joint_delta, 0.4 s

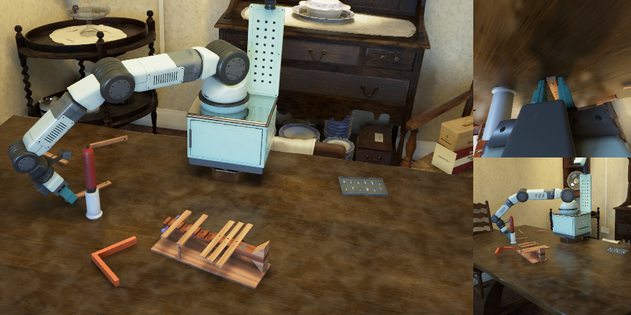R joints 44 82 -11 51 4 79 -17, 316 -438 18, -44 30 -84, -56 -83 0, 25. Camera 1684 339 1072, -84 -16 -51, -21 98 4

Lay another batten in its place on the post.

R500499500502500498499497
